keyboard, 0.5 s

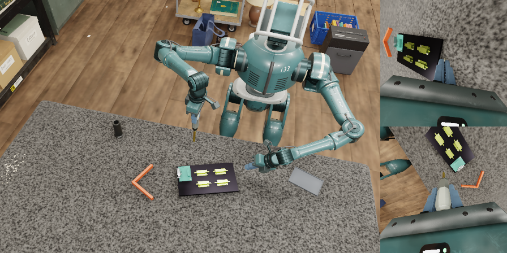R 56 1010 841, 1 100 1, -38 1 -93, 27. L 316 1287 774, -58 79 21, 81 58 7, 2. Base. Camera 1359, 3 79 62, 100 -3 0

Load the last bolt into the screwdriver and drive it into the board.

R> x27 L> d21 r21 s6 i39 q26 j10
